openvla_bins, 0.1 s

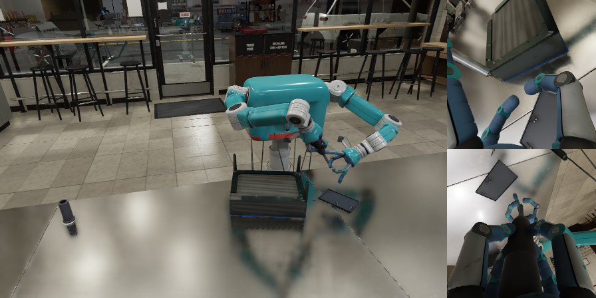R 369 -15 1132, 54 52 66, 52 -83 22, 25, tips 0 -19 122, 18 0 122, 0 19 122, -19 0 122. L 464 86 1252, -83 54 12, -18 -48 86, 14, tips 0 14 111, 97 0 108, 0 -14 111, -93 0 112. Base. Camera 793, -3 -89 -45

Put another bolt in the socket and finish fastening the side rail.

125 128 131 121 121 130 21 128 128 128 128 128 128 128 128 128 128 128 128 129 131 127 143 118 120 28 128 128 128 128 128 128 128 128 128 128 128 128 128 128 128
